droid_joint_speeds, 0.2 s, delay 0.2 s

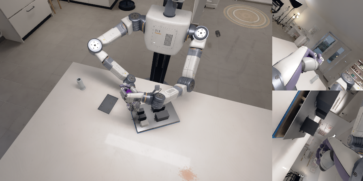R joints 79 37 -117 107 -33 -49 37, 624 -76 874, 96 -15 -22, 15 99 0, 0, tips 18 41 106, 19 53 107, 6 44 66, -10 42 59, -22 41 54. L joints 48 3 -32 73 107 -51 17, 587 -139 1092, -49 -87 3, -86 48 -18, 0, tips 38 -65 101, 20 -36 72, 5 -35 72, -9 -31 71, -24 -34 71. Torso joints 653. Base. Camera 1045 81 1784, -54 -16 -83, -30 95 2

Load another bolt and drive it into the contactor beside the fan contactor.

[0.00, 0.00, 0.00, 0.00, 0.00, 0.00, 0.00, 1.00, 0.000, 0.000, 0.000, 0.000, 0.000, 0.000, 0.000, 0.000, 0.000, 0.000, 0.000, 0.000, 0.000, 0.000, 0.000, 0.00, 0.00, 0.00, 0.00, 0.00, 0.00, 0.00, 1.00, 0.000, 0.000, 0.000, 0.000, 0.000, 0.000, 0.000, 0.000, 0.000, 0.000, 0.000, 0.000, 0.001, 0.005, 0.005, 0.001, 0.000, 0.000, 0.00]
